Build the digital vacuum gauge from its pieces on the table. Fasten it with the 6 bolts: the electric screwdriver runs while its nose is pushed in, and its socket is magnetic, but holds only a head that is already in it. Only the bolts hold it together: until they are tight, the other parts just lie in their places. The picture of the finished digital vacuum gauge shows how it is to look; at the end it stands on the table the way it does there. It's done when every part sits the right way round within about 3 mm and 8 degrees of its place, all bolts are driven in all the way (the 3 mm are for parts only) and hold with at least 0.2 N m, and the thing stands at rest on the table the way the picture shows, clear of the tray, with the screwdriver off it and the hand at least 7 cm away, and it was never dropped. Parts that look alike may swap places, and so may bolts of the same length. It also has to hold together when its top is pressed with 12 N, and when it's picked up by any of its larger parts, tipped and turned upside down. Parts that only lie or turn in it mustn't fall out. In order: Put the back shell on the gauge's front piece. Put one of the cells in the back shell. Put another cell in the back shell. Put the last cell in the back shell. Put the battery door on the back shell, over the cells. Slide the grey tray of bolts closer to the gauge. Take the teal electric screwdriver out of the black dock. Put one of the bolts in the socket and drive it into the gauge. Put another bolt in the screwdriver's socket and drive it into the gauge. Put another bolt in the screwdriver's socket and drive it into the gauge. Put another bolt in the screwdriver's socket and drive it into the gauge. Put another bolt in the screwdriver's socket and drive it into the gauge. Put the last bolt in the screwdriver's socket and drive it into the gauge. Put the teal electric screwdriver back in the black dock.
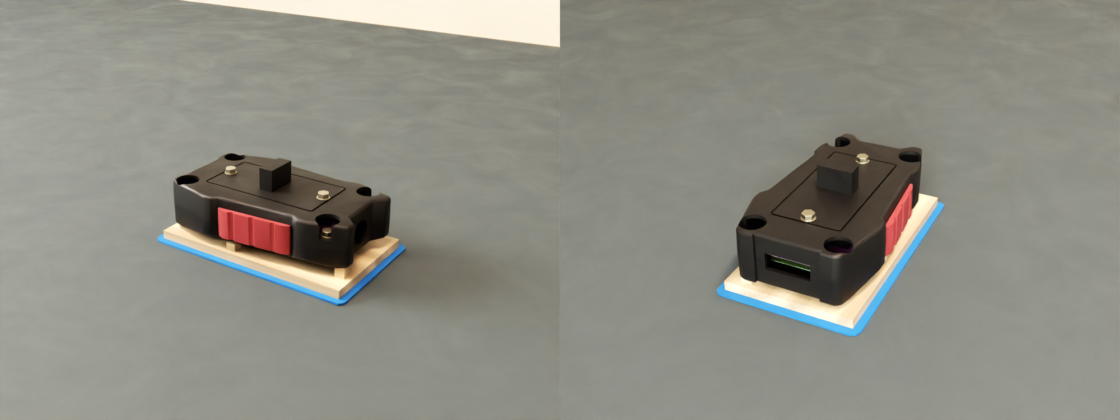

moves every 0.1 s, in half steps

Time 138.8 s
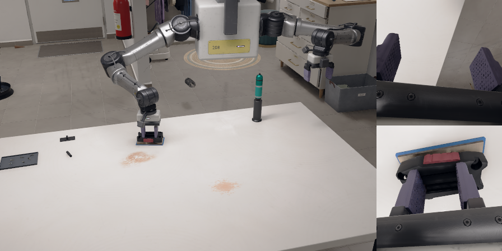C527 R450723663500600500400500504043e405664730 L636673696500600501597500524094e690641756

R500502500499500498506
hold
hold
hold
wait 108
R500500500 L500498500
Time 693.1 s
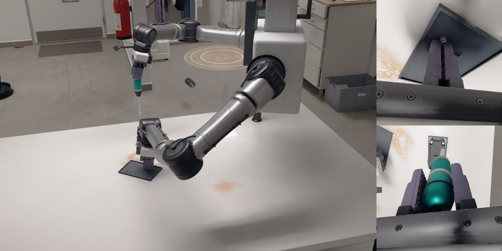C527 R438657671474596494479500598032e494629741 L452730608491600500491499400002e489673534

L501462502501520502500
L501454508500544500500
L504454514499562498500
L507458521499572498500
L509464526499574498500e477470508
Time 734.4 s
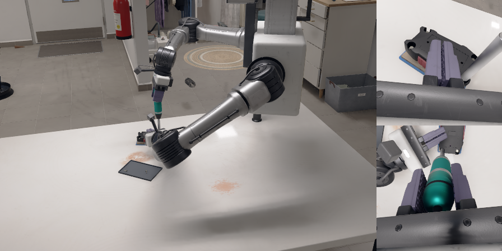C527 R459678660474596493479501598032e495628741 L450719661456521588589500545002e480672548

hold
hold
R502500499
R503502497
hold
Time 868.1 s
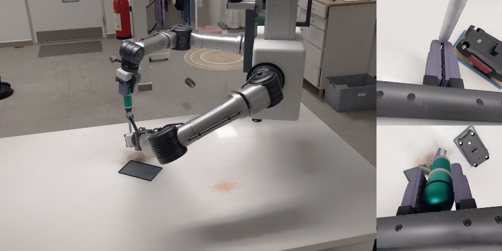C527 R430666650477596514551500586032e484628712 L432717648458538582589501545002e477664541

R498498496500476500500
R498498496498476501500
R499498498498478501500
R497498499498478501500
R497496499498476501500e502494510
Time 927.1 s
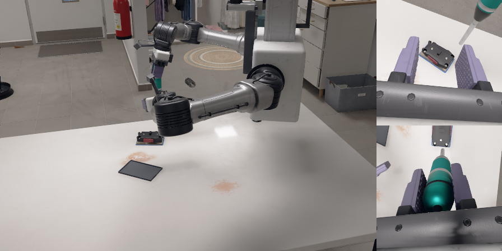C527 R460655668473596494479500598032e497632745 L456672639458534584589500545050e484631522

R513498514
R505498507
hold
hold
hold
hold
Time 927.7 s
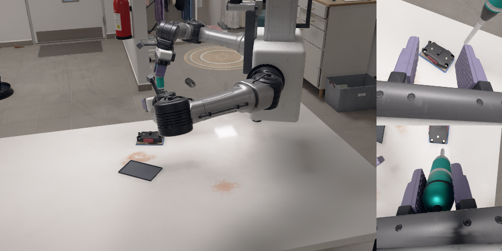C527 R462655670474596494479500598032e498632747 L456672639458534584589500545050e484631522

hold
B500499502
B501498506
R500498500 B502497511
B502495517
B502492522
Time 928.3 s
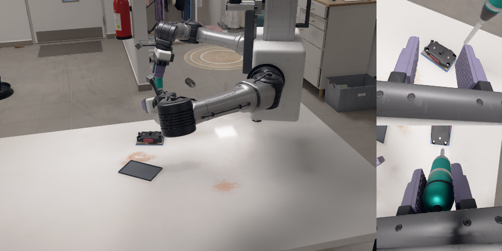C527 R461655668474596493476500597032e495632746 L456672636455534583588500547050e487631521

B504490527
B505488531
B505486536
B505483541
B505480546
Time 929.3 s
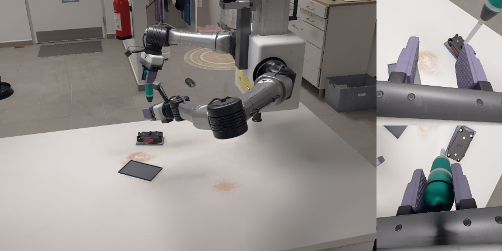C527 R452655650477596485446500584032e459632735 L458672619431534564568500574050e525631520

B501459569
B499455572
B497452575
B494449578
B490446581
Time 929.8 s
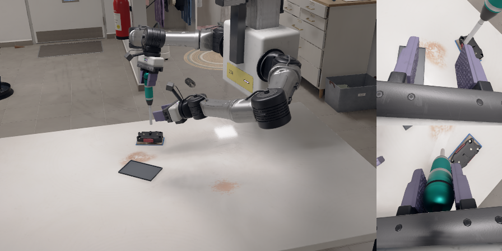C527 R453655642482596480425500566032e437632726 L467672613416534543545500589050e559631536

B486444582
B482442584
B478441585
B474441586
B469442587
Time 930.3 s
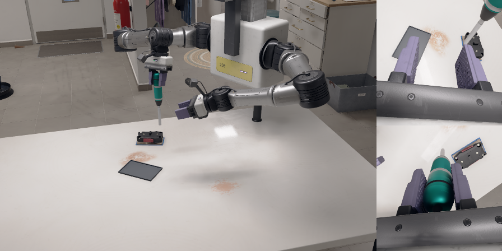C527 R464655641489596475408500540032e422632715 L486672618407534515516500599050e597631573

B464443588
B461445588
B458448588
B455452587
B453456587
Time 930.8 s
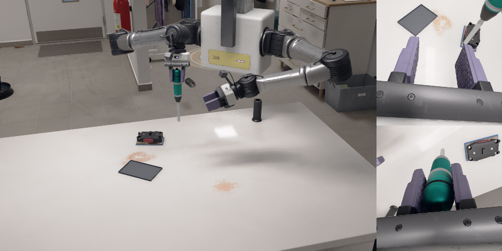C527 R485655649498596473400500508032e421632706 L513672635407534484483500599050e632631628

B451460586
B450464585
B450469583
B451474581
B453478578
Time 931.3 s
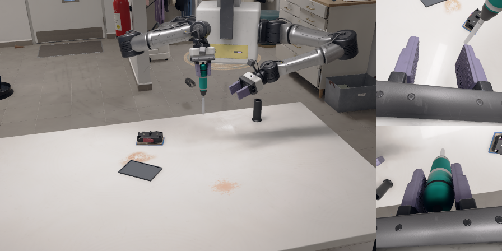C527 R512655666507596474403500477032e433632700 L543672661417534456453500588050e659631691

B455482576
B457486573
B459489570
B462492567
B466495564
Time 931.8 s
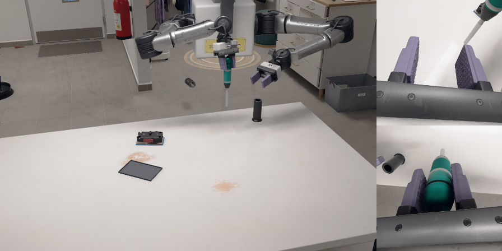C527 R538655685513596477412500452032e453632697 L570672689432534435431500573050e673631749

B470497560
B473498556
B475500551
B478501547
B482501543
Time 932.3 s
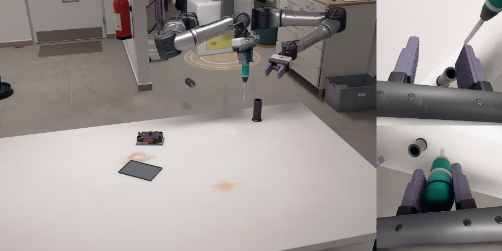C527 R559655702518596480424500435032e474632696 L589672712446534423418500557050e678631791

B485502538
B487502533
B489501528
B492501524
B494502519
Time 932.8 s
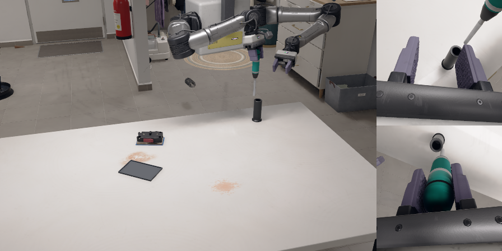C527 R571655712520596482432500426032e487632697 L600672726456534417412500547050e679631815

B495501513
B497500508
R497498499501500502500
hold
hold
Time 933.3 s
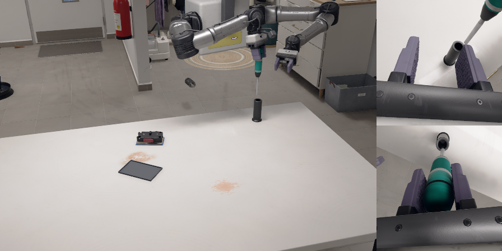C527 R574655714520596483434500425032e491632697 L602672728458534416410500545050e679631821

hold
hold
hold
hold
hold
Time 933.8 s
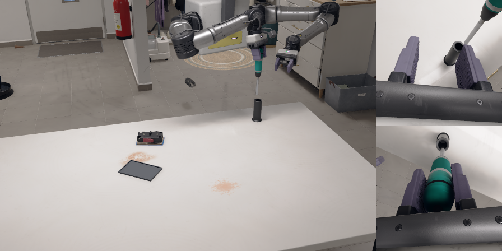C527 R574655714520596483434500425032e491632697 L602672728458534416410500545050e678631820

hold
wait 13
R503502497
R508512492
R509526492
R507538495499498498500
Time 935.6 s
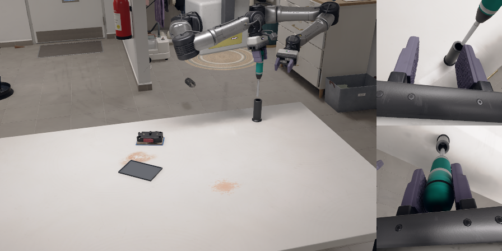C527 R575658713520596483434500425032e491634697 L602672728458534416410500545050e678631820

R502544499
R500546500
R501546502
R501548502
R500546500
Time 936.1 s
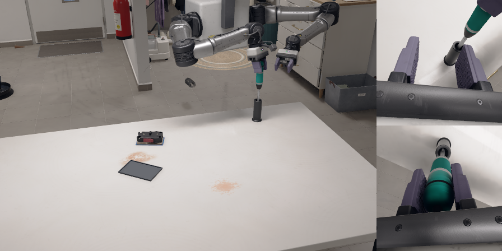C527 R576670713521596483435500424032e490641697 L602672728458534416410500545050e678631820

R500546500
R497544499500498500500
R497544499
R497536499
R499524498
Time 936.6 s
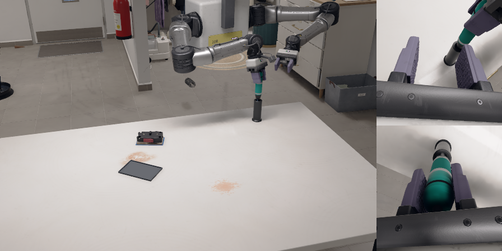C527 R575683713521596483436500424032e488648697 L602672728458534416410500545050e678631820

R500514500
R500510500
R500508500
R500506500
R500504500
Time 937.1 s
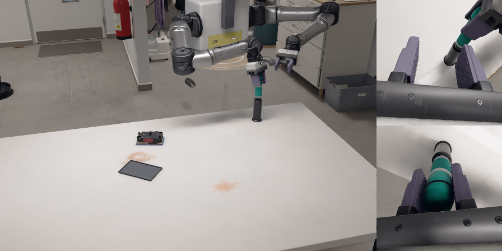C527 R575686713521596483436500424032e488650697 L602672728458534416410500545050e678631820

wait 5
R500504500500500500524
hold
hold
hold
hold
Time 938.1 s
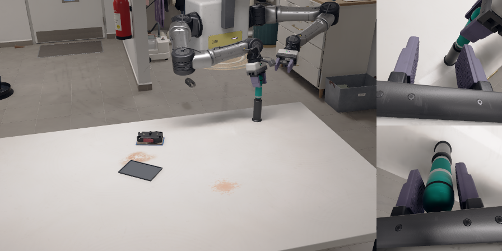C527 R575686713521596483436500424046e488650697 L602672728458534416410500545050e678631820

hold
hold
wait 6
R500498500
R500484500
R503466501
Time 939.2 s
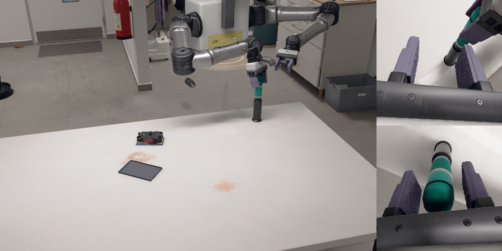C527 R575685713521596483436500424056e488650697 L602672728458534416410500545050e678631820

R503440501
R503418501
R501416502
R500432500
R500460500
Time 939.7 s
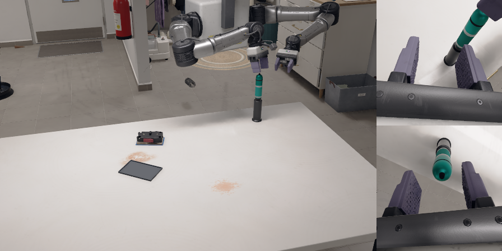C527 R576667713521596483436500424056e490640697 L602672728458534416410500545050e678631820

R500484500
hold
hold
hold
hold
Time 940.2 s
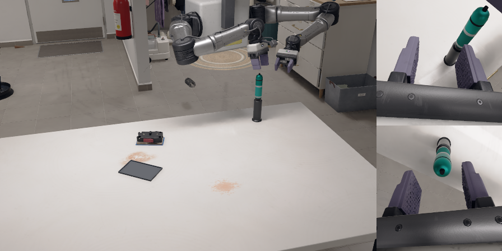C527 R576665713521596483436500424056e491638697 L602672728458534416410500545050e678631820

hold
hold
hold
hold
hold
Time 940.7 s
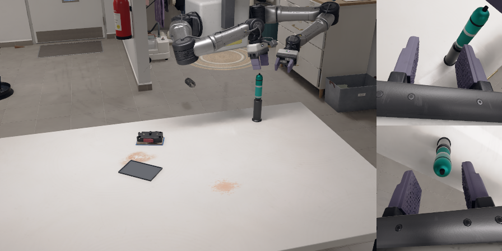C527 R576665713521596483436500424056e491638697 L602672728458534416410500545050e678631820

done
